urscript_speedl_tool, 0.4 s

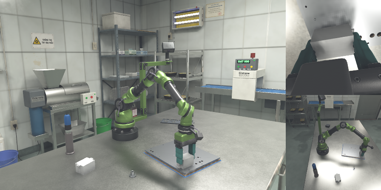R 180 447 883, 0 100 -1, 82 0 58, 65. Camera 1259, 0 18 98, 100 2 0

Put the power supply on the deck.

speedl(in_tool([-0.002, 0.005, 0.007, -0.01, -0.06, 0.02]), a=5)
rq_move(105)
